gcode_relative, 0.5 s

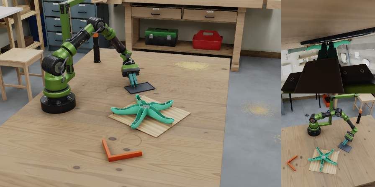R 311 287 27, 43 -75 -50, 87 50 0, 7. Camera 788 -1380 809, -23 87 -44, 97 25 -1

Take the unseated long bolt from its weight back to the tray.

G91 G1 X-0.2 Y0.6 Z-3.1 A0.0 B0.0 C0.0 S21.7
